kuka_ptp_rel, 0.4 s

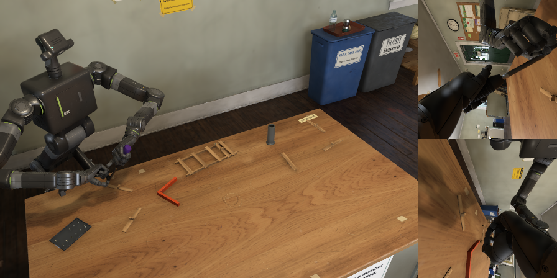R joints 57 60 -69 102 129 -49 -132, 452 -147 877, 55 52 -65, -63 77 8, 0, tips 18 40 106, 19 52 108, 7 45 62, -10 43 56, -22 42 51. L joints 70 20 -71 91 -111 24 128, 562 -128 995, 70 -44 -56, 27 89 -36, 0, tips 63 -97 79, 21 -37 85, 5 -30 72, -10 -28 66, -29 -45 75. Torso joints 271. Base. Camera 1566 -856 2001, -49 64 -59, 81 58 -5

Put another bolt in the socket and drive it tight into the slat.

L: PTP_REL {A1 0.31, A2 -0.70, A3 -0.28, A4 -1.46, A5 1.43, A6 -0.42, A7 -1.50}
